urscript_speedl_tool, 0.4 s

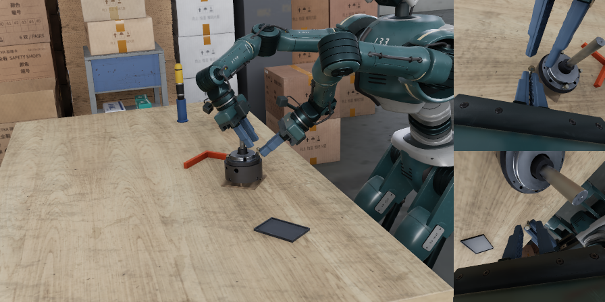R 40 508 1559, 50 87 -1, 45 -25 86, 23. L 76 538 1551, -77 64 2, -1 -4 100, 4. Base. Camera 660, -2 32 95, 100 6 0

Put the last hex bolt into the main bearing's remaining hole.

speedl(in_tool([0.000, -0.001, 0.001, 0.00, 0.00, 0.00]), a=5) # right
rq_move(201) # right
speedl(in_tool([0.002, 0.015, 0.001, 0.00, 0.05, 0.09]), a=5) # left
rq_move(255) # left
set_base([0.000, 0.000, 0.000])
